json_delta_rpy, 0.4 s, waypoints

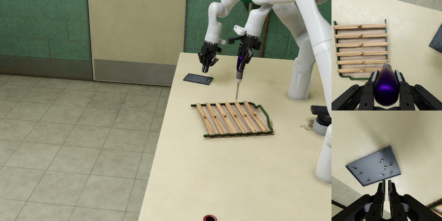R 539 -423 81, 14 15 -98, -78 62 -2, 6. L 378 -171 217, 20 5 -98, 23 -97 0, 36. Camera 543 1535 884, 9 -87 -48, -99 -12 3

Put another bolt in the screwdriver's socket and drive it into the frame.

{"right": {"position": {"x": 3.8, "y": -5.7, "z": -29.4}, "rotation": {"roll": -0.8, "pitch": 1.9, "yaw": -8.8}, "grip": 0.09}, "left": {"position": {"x": -0.1, "y": -0.1, "z": 1.1}, "grip": 0.00}}
